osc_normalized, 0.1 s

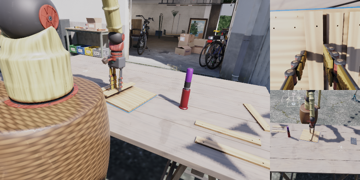R 517 78 57, -1 0 -100, 18 98 0, 37. Base. Camera -223 -411 437, 82 41 -41, 46 -89 4

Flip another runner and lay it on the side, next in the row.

[-0.003, 0.000, -0.014, 0.000, 0.000, 0.000, 0.53, 0.000, 0.000, 0.000]
